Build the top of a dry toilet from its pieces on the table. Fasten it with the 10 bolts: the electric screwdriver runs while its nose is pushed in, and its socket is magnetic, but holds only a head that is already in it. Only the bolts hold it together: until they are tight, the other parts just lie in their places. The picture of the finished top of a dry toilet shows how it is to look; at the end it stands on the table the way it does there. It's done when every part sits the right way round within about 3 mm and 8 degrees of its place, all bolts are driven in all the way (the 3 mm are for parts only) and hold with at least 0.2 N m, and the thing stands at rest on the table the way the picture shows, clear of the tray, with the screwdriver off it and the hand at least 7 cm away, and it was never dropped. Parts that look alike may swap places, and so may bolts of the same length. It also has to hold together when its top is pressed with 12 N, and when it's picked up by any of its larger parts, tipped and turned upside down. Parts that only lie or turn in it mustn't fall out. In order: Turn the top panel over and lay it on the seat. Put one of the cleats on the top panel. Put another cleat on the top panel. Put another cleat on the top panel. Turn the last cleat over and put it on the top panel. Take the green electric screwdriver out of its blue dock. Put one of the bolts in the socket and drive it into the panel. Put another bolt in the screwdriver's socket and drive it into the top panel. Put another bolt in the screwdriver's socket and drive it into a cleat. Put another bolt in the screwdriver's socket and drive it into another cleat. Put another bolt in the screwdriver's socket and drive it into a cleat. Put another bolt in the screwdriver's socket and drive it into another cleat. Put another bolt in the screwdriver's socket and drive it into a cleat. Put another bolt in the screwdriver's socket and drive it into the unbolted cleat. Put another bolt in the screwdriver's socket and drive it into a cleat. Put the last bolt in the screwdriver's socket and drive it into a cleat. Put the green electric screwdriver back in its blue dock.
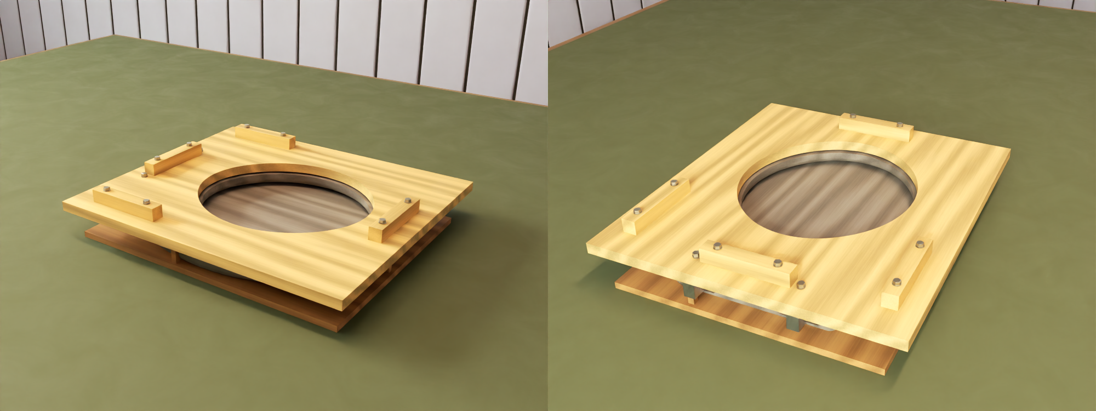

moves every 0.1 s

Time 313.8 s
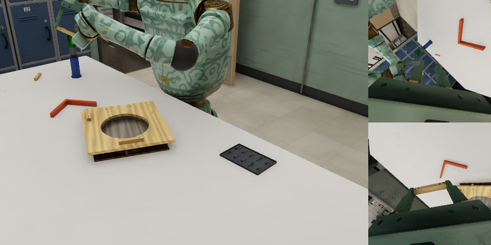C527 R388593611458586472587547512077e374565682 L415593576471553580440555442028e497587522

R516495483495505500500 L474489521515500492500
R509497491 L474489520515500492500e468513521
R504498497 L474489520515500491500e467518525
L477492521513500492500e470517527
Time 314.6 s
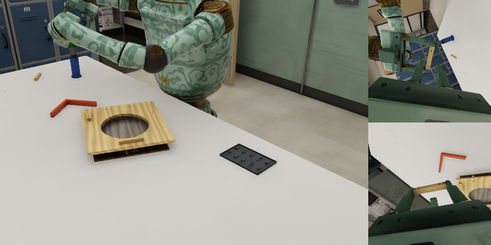C527 R394591604455584469588548504077e375562676 L397587594481527594455583467028e475596540

L498502512
L500501507
L500500503
hold
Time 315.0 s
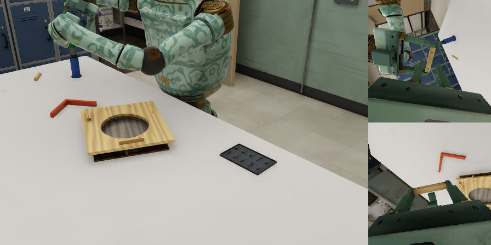C527 R394591604455584469588548504077e375562676 L396587598481526595455584468028e474598543

hold
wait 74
L500500502
L500501505
L499502508500500499500
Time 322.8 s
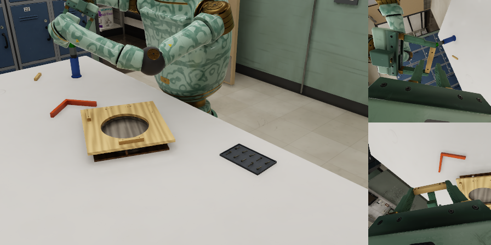C527 R394591604456584469588548504077e375562676 L396588599481526595456584468028e473598543

L499503510
L499503511
L499503510
L499503508
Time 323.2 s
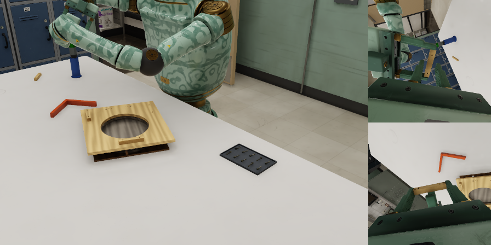C527 R394591604455584469588548504077e375562676 L395589603481526595456584468028e473599545

L499502506
L500500505
hold
hold
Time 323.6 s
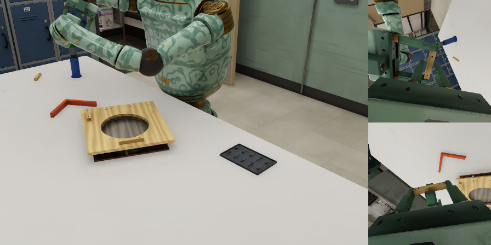C527 R394591604455584469588548504077e375562676 L395590605481526595456584468028e472600545

L500500500501500499472
hold
L500500501500500500500
hold
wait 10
